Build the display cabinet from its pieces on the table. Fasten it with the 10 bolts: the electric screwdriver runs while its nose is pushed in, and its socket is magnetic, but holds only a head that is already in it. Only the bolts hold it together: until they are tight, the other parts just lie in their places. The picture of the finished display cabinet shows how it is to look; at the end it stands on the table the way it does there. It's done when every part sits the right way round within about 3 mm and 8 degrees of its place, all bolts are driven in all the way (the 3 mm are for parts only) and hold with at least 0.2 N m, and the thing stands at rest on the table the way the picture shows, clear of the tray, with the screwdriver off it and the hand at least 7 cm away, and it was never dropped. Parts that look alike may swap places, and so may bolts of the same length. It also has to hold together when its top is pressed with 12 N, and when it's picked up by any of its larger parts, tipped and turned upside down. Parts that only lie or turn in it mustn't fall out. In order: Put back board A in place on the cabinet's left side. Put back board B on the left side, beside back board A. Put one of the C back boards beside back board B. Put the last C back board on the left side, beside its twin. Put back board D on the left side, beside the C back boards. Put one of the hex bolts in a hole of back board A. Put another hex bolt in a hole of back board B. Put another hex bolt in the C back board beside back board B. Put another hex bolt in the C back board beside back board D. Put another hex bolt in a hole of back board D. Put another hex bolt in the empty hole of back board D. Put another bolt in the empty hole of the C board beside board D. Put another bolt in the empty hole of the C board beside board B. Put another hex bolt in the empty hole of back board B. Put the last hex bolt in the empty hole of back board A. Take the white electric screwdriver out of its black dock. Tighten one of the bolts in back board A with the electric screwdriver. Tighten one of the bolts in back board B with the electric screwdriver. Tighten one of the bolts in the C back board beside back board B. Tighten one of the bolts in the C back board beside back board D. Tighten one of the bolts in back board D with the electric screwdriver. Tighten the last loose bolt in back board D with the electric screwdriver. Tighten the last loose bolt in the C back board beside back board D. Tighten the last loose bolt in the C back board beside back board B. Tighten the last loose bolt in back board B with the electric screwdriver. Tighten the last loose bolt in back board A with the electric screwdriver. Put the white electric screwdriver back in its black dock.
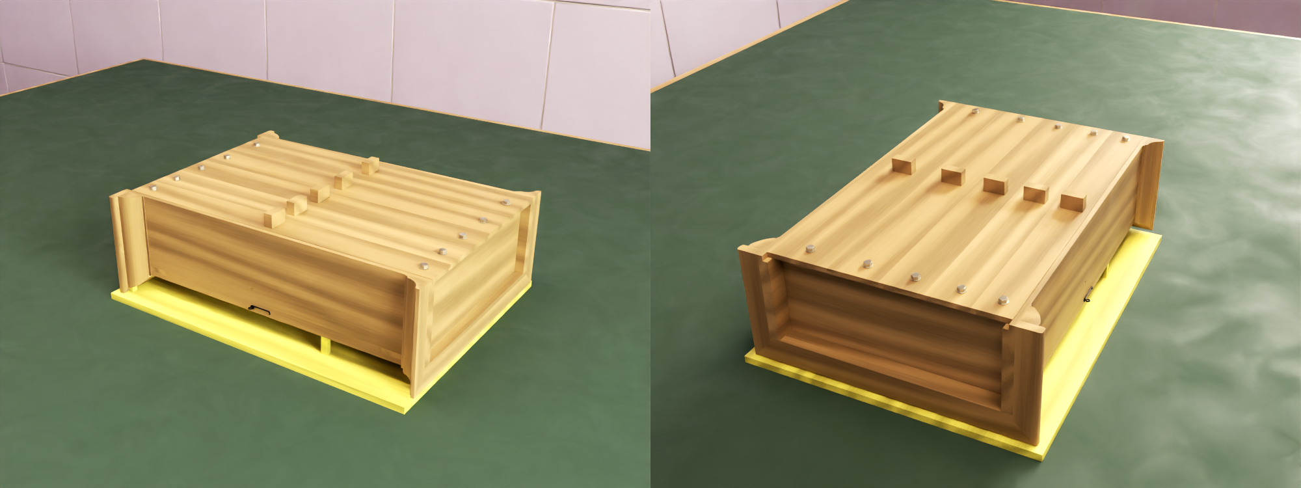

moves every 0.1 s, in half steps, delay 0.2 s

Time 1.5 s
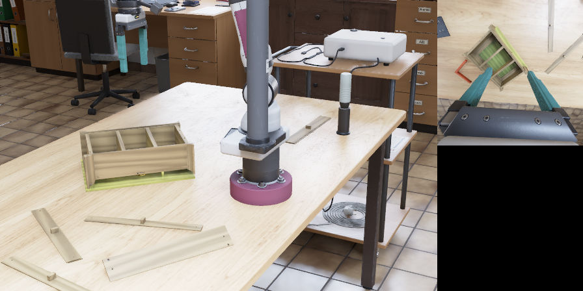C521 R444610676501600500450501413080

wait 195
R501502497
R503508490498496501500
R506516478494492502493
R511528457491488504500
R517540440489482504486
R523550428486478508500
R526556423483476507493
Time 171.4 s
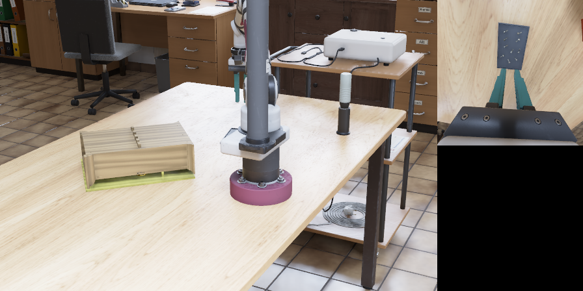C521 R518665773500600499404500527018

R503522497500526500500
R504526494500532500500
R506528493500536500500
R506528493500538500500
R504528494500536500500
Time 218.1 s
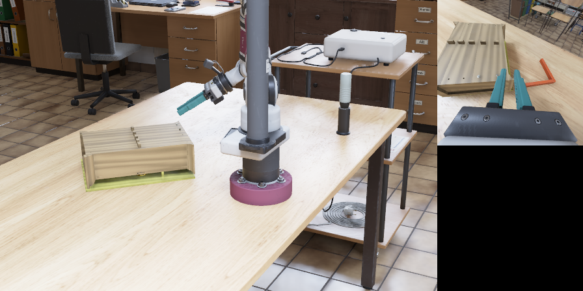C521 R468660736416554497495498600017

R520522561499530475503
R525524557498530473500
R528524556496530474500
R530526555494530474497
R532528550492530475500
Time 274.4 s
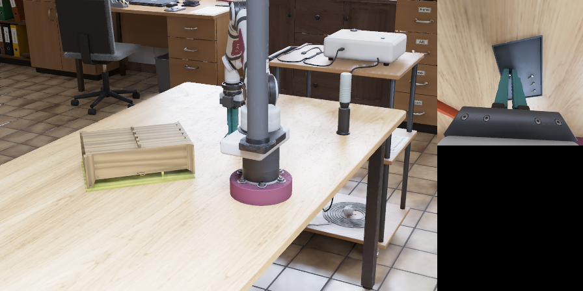C521 R513693768500600500585500447006

R490482491503500497500
R479470480507500495500
R466462464512502493500
R456456448515502490500
R448456439516504487500
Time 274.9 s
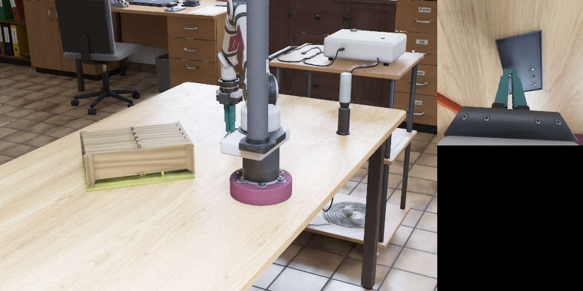C521 R510688766502600505585501447006

R444460434516504487500
R443464432516504487500
R445466431518502485500
R451466429518504485500
R454464426520504486500
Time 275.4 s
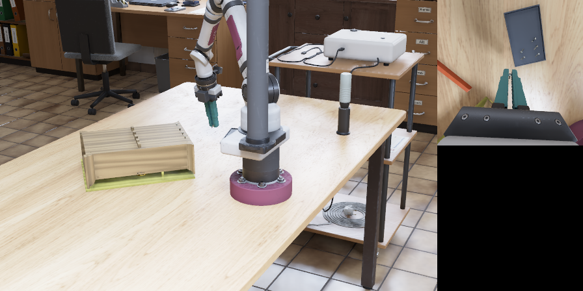C521 R496677749514596522583500444006

R456464421519504484500
R457464418519504484500
R460464419519504484500
R461464418519504484500
R465468417521506481500
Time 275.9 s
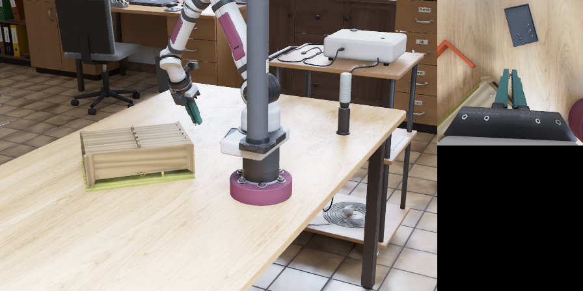C521 R484667729528587540582500442006

R466472414521506481500
R466482414521506481500
R467492412522506479500
R471502415522504479500
R475510420521504481500
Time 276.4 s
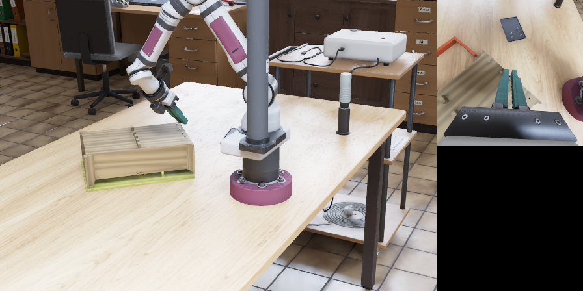C521 R474660706543571556580500439006

R482512438515504488500
R491510461510504492500
R496508480
hold
hold
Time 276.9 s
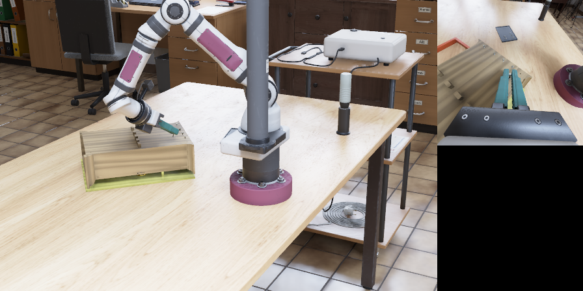C521 R469661690552556565578499437006

hold
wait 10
R511500500
R525502503
R534504504499500498500
R536508503
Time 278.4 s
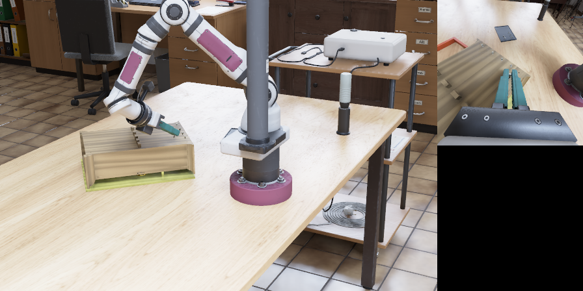C521 R471662690552556564578499437006

R530510501
R525510499
R517510500
R507510502
R501508502
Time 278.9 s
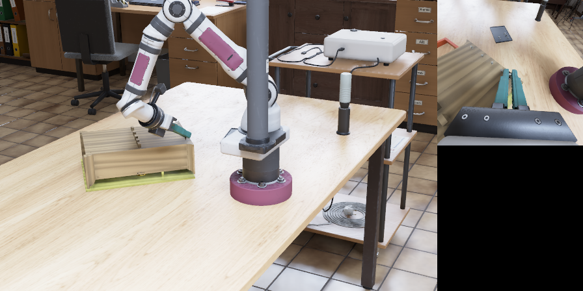C521 R479664690553556564578499437006

hold
R500502500
R501504502
hold
R501502502501498497500
R501500502505498496500
